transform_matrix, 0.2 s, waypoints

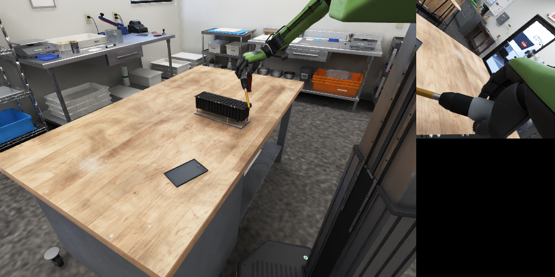R 317 -554 266, 42 -1 -91, 76 56 34, 26, tips 15 25 124, 24 68 125, 6 66 126, -10 43 56. Base. Camera 275 539 606, 16 -83 -54, -98 -19 0
matrix: -0.500 0.757 0.421 0.317 0.831 0.556 -0.012 -0.554 -0.243 0.344 -0.907 0.266; gripper: 0.026; thumb: 0.015 0.025 0.124; index: 0.024 0.068 0.125; middle: 0.006 0.066 0.126; ring: -0.010 0.043 0.056
base: 0.000 0.000 0.000

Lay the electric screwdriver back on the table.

matrix: -0.361 0.866 0.346 0.319 0.925 0.380 0.014 -0.564 -0.119 0.325 -0.938 0.261; gripper: 0.010; thumb: 0.016 0.047 0.118; index: 0.022 0.056 0.122; middle: 0.006 0.058 0.123
base: 0.000 0.000 -0.001
